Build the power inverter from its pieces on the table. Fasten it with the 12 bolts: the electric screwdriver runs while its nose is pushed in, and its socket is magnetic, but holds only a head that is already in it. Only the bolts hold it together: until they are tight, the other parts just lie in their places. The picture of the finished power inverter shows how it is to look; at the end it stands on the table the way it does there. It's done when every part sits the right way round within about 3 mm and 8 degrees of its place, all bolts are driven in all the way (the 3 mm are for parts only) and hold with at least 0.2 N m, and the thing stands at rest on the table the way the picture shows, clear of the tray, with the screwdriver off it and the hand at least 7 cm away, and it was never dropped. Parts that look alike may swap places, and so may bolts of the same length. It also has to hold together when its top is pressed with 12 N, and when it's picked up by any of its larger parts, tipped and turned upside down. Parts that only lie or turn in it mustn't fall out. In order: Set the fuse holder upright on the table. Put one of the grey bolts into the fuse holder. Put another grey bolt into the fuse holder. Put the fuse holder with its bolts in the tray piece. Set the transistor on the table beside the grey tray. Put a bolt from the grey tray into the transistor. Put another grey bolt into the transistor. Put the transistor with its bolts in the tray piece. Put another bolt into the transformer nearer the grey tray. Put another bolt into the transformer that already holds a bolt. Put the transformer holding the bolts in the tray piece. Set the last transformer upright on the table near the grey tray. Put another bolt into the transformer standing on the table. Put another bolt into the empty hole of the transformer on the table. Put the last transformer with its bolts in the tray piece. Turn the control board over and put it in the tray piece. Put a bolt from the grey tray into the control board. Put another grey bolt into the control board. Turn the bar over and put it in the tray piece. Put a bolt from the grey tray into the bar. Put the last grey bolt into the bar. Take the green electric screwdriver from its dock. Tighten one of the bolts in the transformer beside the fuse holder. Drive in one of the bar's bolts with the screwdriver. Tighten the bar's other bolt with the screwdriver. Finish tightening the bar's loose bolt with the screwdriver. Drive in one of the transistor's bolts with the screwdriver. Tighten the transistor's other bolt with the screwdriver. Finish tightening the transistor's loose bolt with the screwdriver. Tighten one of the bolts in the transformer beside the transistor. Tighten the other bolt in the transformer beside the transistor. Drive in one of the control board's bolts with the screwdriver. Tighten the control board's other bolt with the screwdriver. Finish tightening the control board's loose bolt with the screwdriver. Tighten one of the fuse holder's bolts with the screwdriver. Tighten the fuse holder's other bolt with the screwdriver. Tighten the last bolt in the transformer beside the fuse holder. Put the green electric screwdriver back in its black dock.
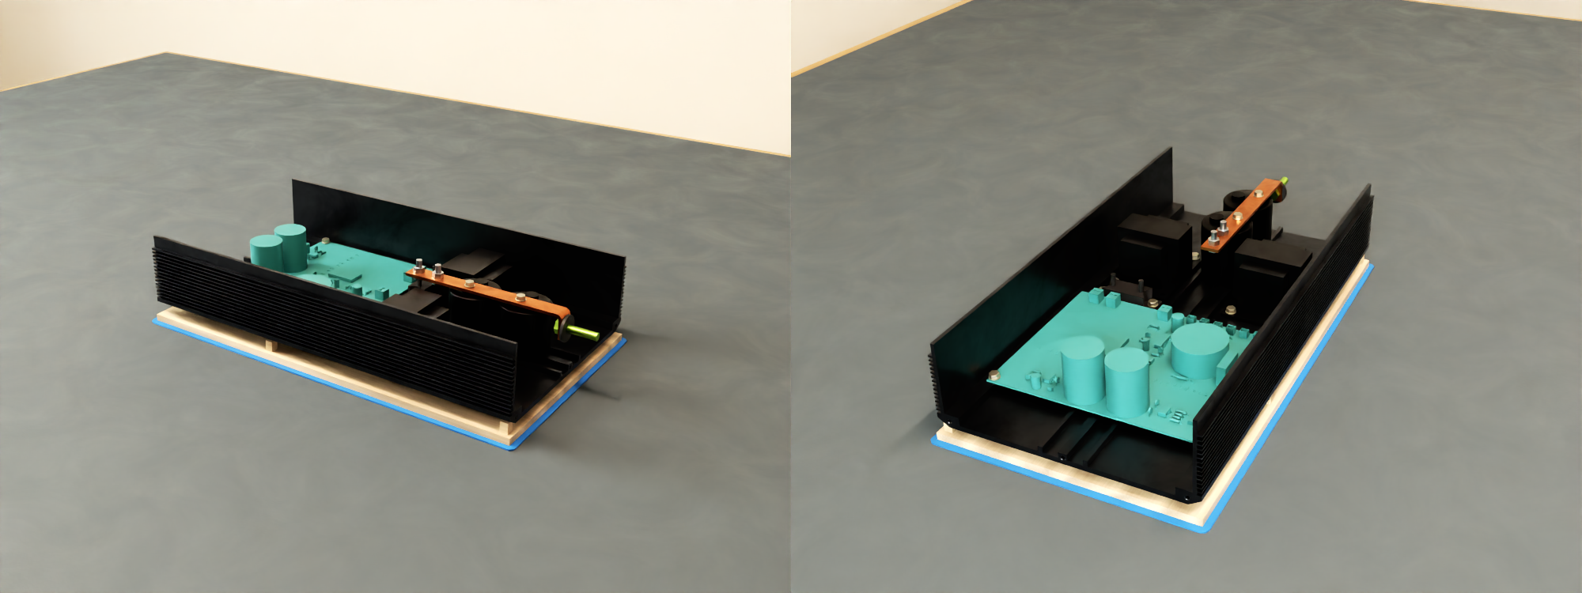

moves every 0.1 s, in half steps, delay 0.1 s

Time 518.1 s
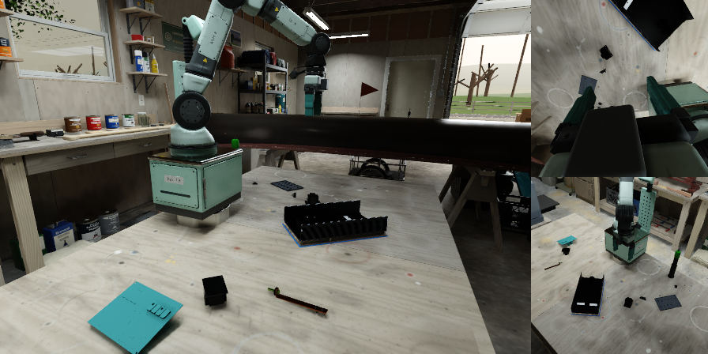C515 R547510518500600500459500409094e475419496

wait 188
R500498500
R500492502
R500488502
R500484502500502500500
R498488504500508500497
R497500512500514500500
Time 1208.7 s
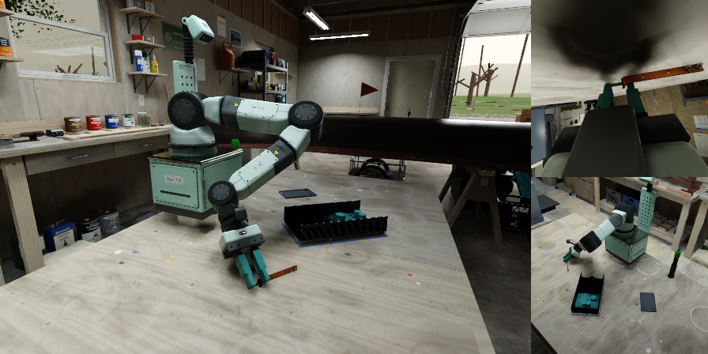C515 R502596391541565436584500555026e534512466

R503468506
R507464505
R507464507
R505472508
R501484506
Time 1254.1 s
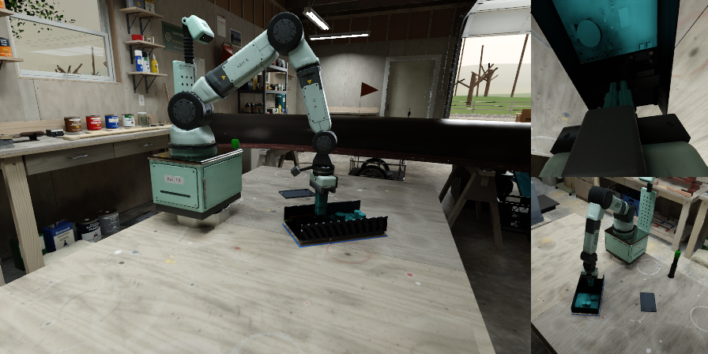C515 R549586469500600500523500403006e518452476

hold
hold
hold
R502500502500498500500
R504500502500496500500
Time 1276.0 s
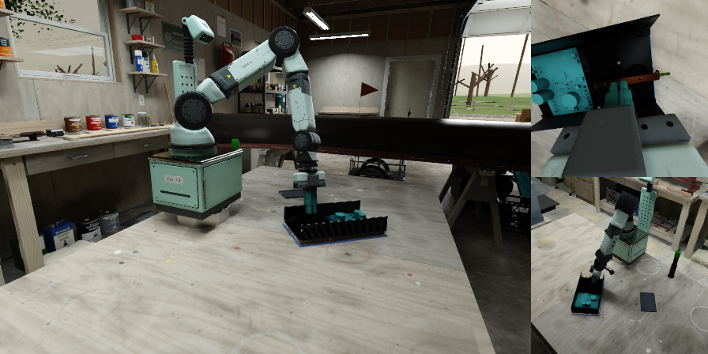C515 R542586470508596472403500474006e517455511

hold
hold
hold
hold
hold
hold
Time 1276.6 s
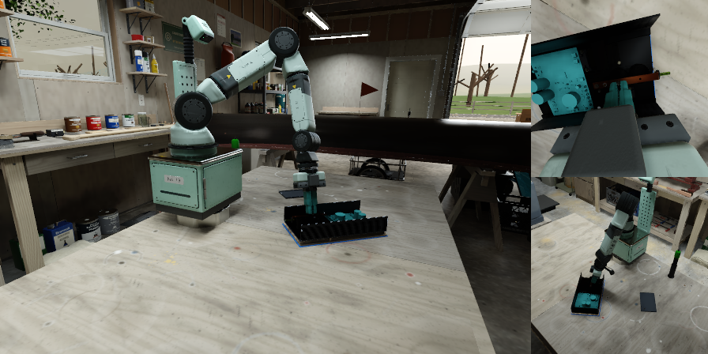C515 R542586470508596472403500474006e517455512

hold
hold
R500506502502500500515
R498506502502500500505
hold
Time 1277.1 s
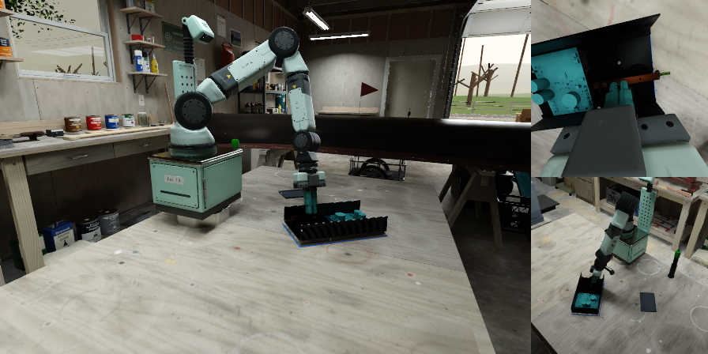C515 R542586470508596472403501475006e517455511

R500504500
hold
R500498500
R500492500
R500478500
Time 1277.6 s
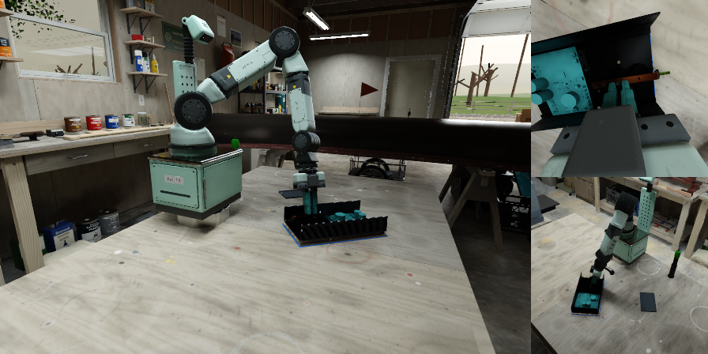C515 R542586470508596472403501474011e517454511

R500466500500500500505
R500464500
R500472498
R500484498
hold
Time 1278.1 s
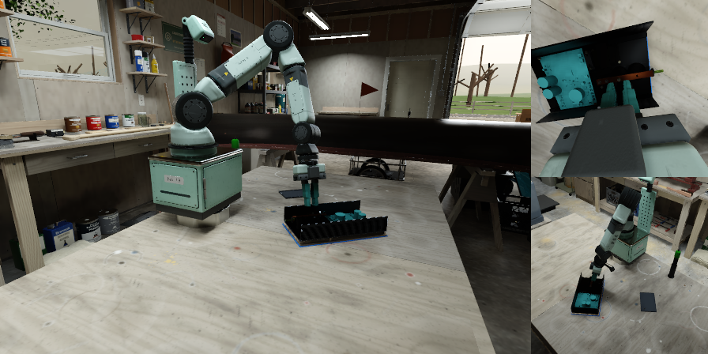C515 R542578470508596472403501475016e513449513

hold
hold
hold
hold
hold
hold
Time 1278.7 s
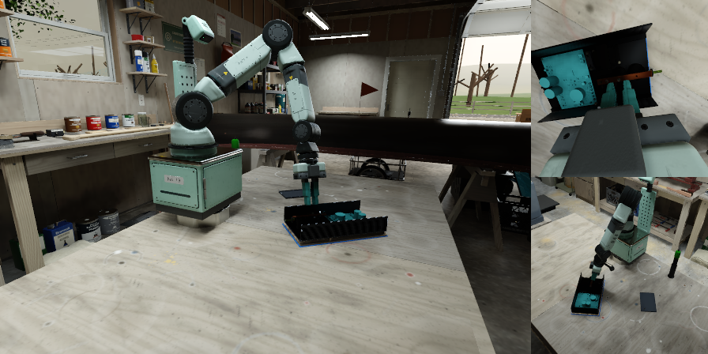C515 R542578470508596472403501475016e512449513

hold
hold
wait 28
R500498502
R500496504500502500500
R501494508502506498500
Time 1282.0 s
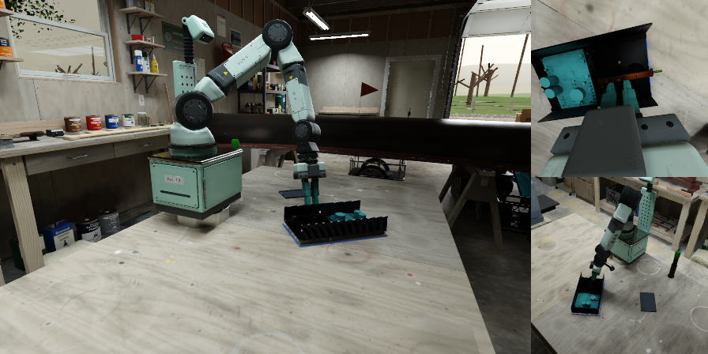C515 R542578470508596472403501475016e512449514

R502494516506512495500
R503496526509520491500
R504500540513530489500
R506502552517538486500
R507508562520544484500
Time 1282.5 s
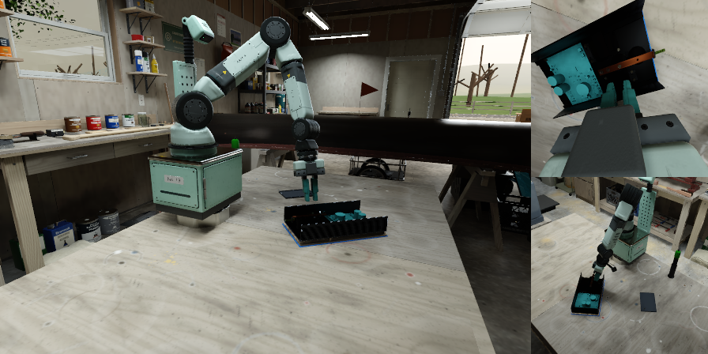C515 R543577479511597480401511498016e510446513

R507512566520546484500
R508510570521548486500
R508506574521550486500
R508506574519548486500
R510510571516550484500
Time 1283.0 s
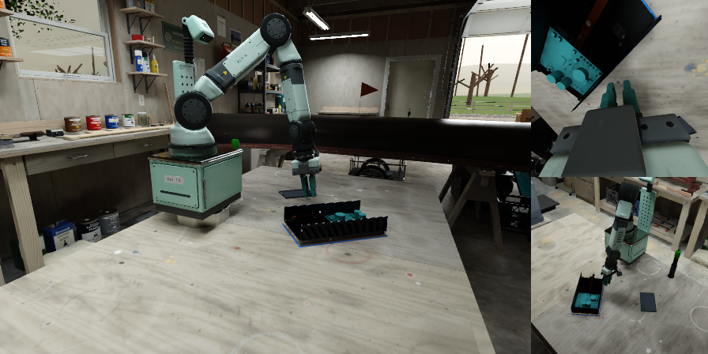C515 R545580498518598491413520545016e510445509

R510510569516550484500
R511508565514550484500
R513508565512550483500
R511510567512550481500
R511510561510550481500
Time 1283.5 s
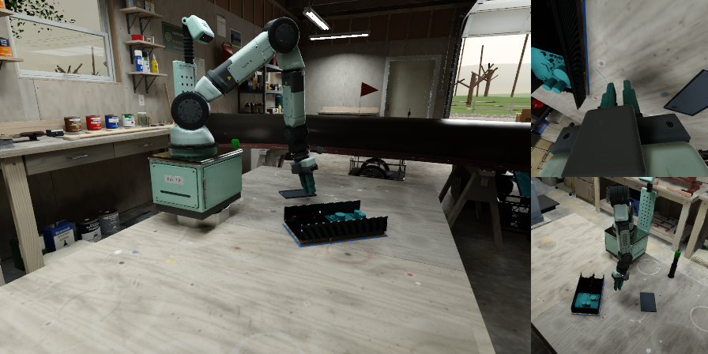C515 R548583516530595491448524582016e516449501

R508512555508550479500
R508510555506548477500
R510506557503546475500
R510508559503546472500
R512508559503546470500
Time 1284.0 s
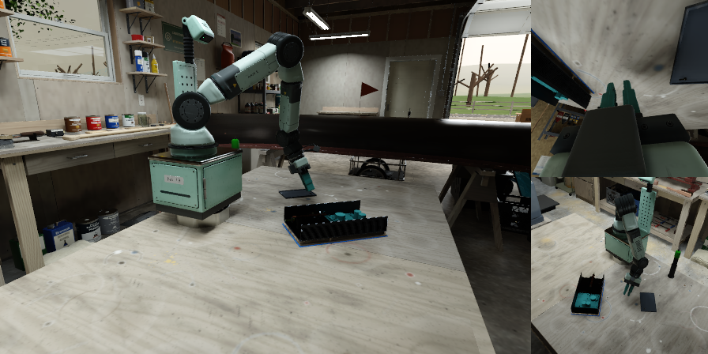C515 R551585532544587479496526597016e519459513

R513508561501546468500
R512506557498544466503
R510504555500540464500
R510502553500538462500
R506502554500536460497
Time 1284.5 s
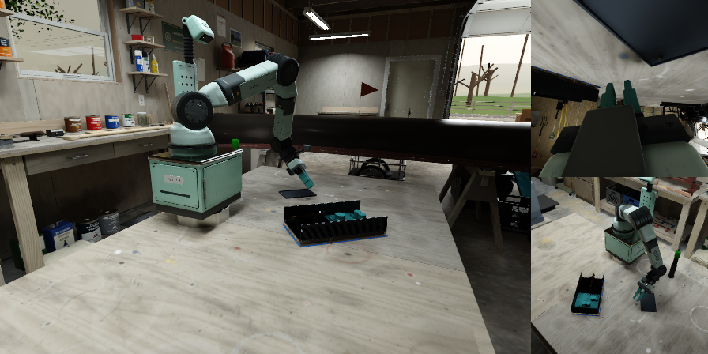C515 R554587548557570458542519589019e517473535

R504504552500532460500
R503508546500526464500
R504512536499520470500
R503516526500514478500
R503516514500508484500
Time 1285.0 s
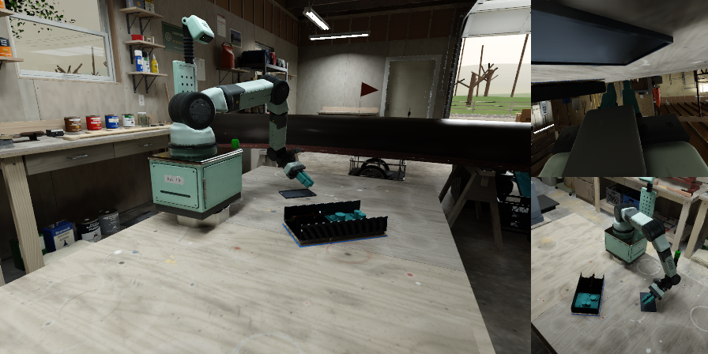C515 R555589559564551443565503576015e510490550

R503514506
R500510504500500498500
R500506500
hold
hold
